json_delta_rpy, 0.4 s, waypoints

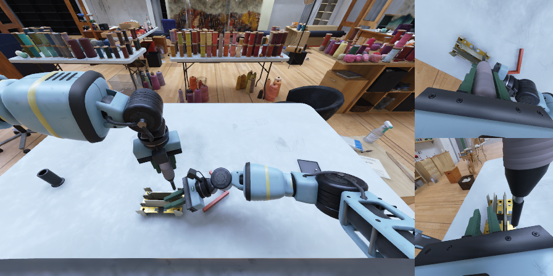R 357 138 94, -24 91 -34, 97 25 0, 17. L 416 129 230, 1 0 -100, 33 -95 0, 36. Base. Head 0 45. Camera 174 0 600, 71 0 -71, 0 -100 0

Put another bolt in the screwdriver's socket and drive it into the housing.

{"right": {"position": {"x": -0.9, "y": 0.0, "z": -5.0}, "rotation": {"roll": 0.1, "pitch": 0.0, "yaw": 0.1}}, "left": {"position": {"x": 0.1, "y": -0.5, "z": -27.3}, "rotation": {"roll": 0.1, "pitch": 0.1, "yaw": 0.0}, "grip": 0.00}, "base": {"forward": 0.0, "left": 0.6, "turn_left": 0.0}, "head": {"pan": -0.1, "tilt": 0.1}}
